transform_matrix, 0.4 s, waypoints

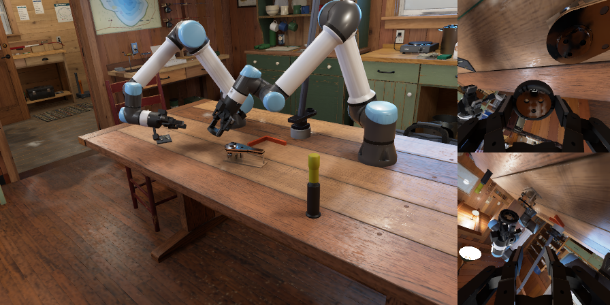R 489 -329 141, -51 84 -16, -62 -49 -61, 37. L 457 -111 154, 41 -42 -81, 34 90 -29, 65. Camera 1416 995 641, -63 -68 -38, -71 70 -8
right matrix: 0.596 -0.619 -0.511 0.489 0.210 -0.494 0.844 -0.329 -0.775 -0.611 -0.164 0.141; gripper: 0.037
left matrix: -0.845 0.341 0.412 0.457 0.159 0.895 -0.416 -0.111 -0.510 -0.286 -0.811 0.154; gripper: 0.065

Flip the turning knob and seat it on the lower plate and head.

right matrix: 0.499 -0.811 -0.306 0.471 -0.235 -0.467 0.852 -0.419 -0.834 -0.353 -0.424 0.127; gripper: 0.023
left matrix: -0.952 0.293 0.087 0.432 0.280 0.951 -0.131 -0.077 -0.121 -0.101 -0.988 0.164; gripper: 0.050
